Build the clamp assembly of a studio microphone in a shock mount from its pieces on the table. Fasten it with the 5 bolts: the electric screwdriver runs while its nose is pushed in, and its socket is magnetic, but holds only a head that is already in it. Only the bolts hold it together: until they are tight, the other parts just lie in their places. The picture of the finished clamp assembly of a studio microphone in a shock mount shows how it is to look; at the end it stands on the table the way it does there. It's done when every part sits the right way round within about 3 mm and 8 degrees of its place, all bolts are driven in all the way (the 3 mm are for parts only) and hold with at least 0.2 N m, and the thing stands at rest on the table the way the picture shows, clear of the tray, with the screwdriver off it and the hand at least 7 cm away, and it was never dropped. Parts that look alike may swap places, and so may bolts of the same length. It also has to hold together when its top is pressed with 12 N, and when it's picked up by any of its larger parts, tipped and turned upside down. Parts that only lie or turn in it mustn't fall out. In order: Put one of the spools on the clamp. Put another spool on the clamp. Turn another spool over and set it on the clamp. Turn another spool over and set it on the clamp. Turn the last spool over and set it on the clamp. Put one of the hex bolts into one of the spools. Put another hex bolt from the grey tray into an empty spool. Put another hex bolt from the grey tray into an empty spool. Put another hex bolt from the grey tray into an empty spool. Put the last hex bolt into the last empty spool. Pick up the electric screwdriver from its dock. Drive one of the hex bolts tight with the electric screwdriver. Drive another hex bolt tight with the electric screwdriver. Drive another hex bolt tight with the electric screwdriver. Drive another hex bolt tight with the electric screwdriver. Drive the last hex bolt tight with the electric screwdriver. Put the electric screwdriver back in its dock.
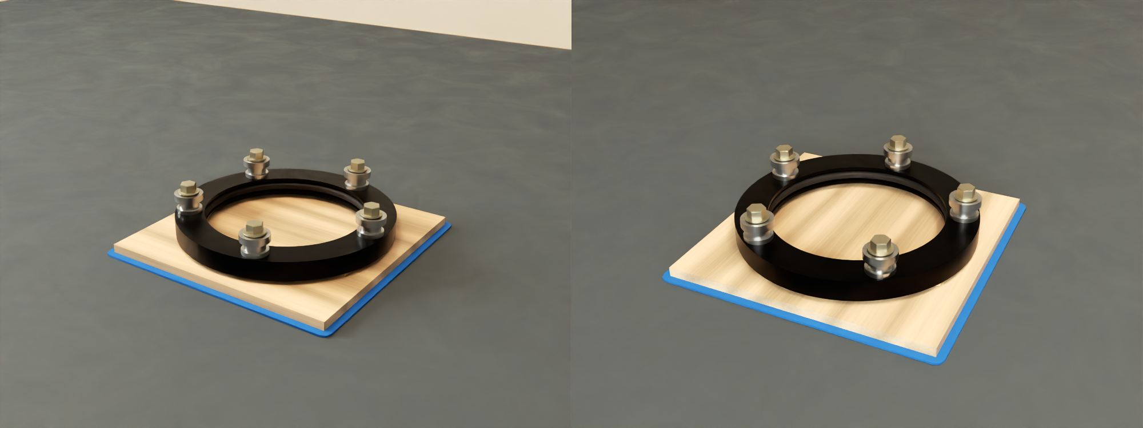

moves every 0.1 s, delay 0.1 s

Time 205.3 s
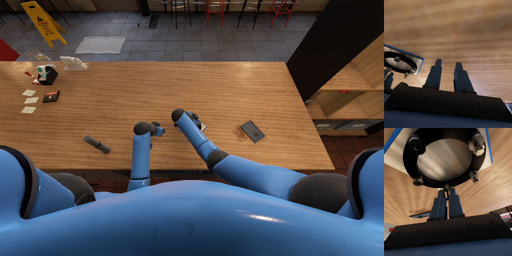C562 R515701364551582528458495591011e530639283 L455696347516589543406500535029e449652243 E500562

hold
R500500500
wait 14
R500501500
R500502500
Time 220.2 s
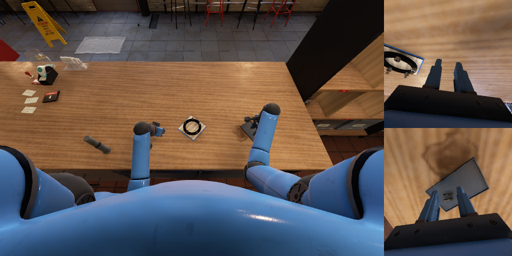C562 R604701347501600501489499599038e571646275 L455696347516589543406500535029e449652243 E500562

R505514500
R501509500
hold
hold
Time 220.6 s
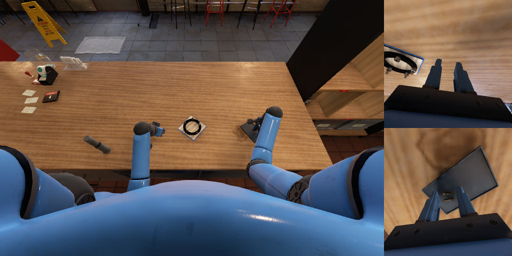C562 R607706347500600500490500599038e572646275 L455696347516589543406500535029e449652243 E500562

hold
hold
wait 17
R500501500
R500503500
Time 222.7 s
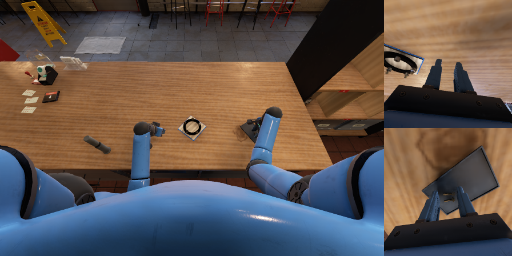C562 R606706347500600500490500599038e572646275 L455696347516589543406500535029e449652243 E500562

R500504500
R500505500
R500506500
R500506500
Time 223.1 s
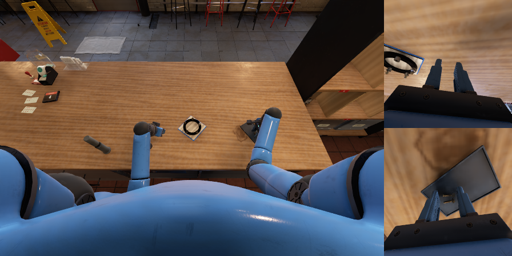C562 R606708347500600500490500599038e572646275 L455696347516589543406500535029e449652243 E500562

R500505500
R500504500
R500502500
R500501500
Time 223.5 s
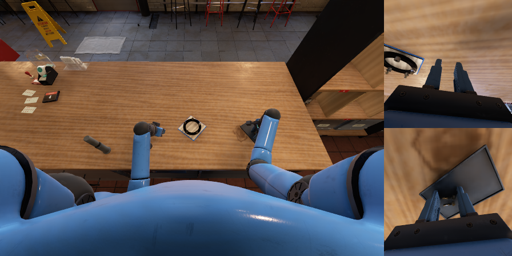C562 R607711347500600500490500599038e572646276 L455696347516589543406500535029e449652243 E500562

R500501500500500500486
hold
hold
hold
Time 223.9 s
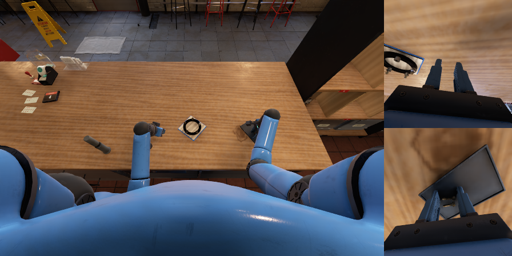C562 R607711347500600500490500599038e572646276 L455696347516589543406500535029e449652243 E500562

hold
hold
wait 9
R499499500
R498497500
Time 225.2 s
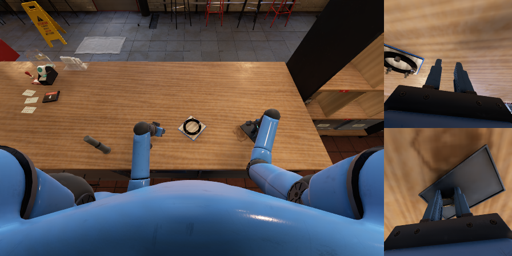C562 R606711347500600500490500599027e572646276 L455696347516589543406500535029e449652243 E500562

R495496500500498500500
R492496501500494500500
R492497503500488500500
R495498505500480500500
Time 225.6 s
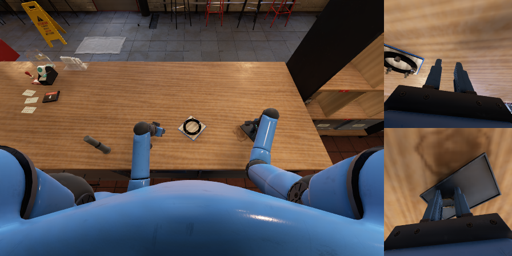C562 R604709348500600500480500598027e571646275 L455696347516589543406500535029e449652243 E500562

R498499506500475500500
R499500505500473500500
R499500505500473500500
R499499505500473500500
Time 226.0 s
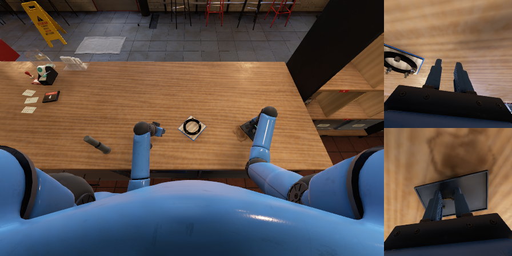C562 R603709350500600500444500583027e571645277 L455696347516589543406500535029e449652243 E500562

R499499505500473500500
R500500505500473501500
R500500505500473501500
R500499505500473500500
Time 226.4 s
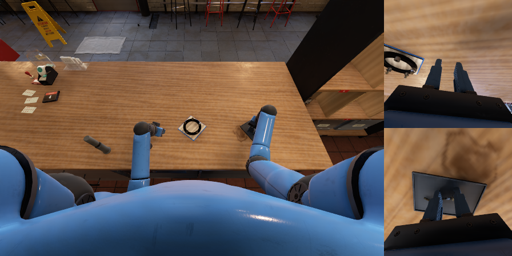C562 R603709352500600500415500553027e572644279 L455696347516589543406500535029e449652243 E500562

R500499506500474500500
R500500507500474500500
R500501507501478500500
R500503506501486500500
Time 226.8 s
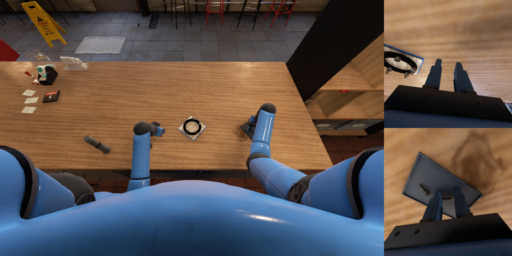C562 R603710355500600500401500517027e572643282 L455696347516589543406500535029e449652243 E500562

R499504504500493500500
R499504502
hold
hold
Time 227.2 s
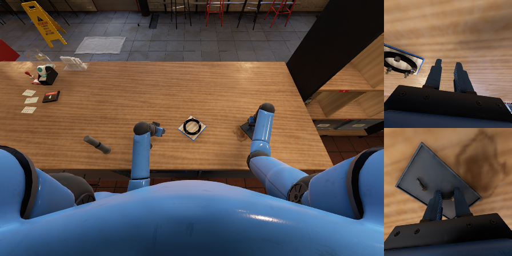C562 R603711356500600500401500511027e573642283 L455696347516589543406500535029e449652243 E500562

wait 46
R500500500500500500515
R500500500500500500510
hold
hold
hold
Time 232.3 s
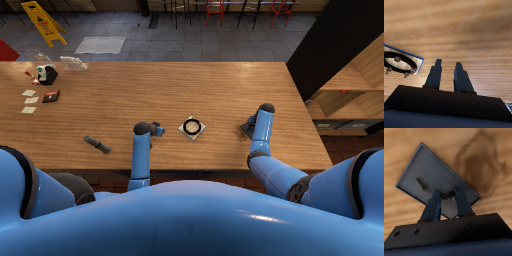C562 R603711356500600500401500511037e573642283 L455696347516589543406500535029e449652243 E500562

R500497500499498500500
R501493500499497499500
R501490500497492497500
R501489499493486495500
